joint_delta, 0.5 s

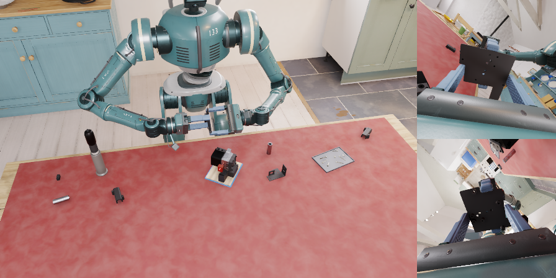R joints 27 50 -59 116 -37 34 -156, 339 -9 192, 0 100 0, -50 0 -86, 74. L joints 5 33 -29 115 114 -54 -47, 333 11 183, 0 -100 0, -86 0 51, 86. Torso joints 393. Base. Camera 1341 -159 1029, -73 12 -68, 17 99 -1

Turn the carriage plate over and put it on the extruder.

R499499501498501502498510 L499499501500503500497490
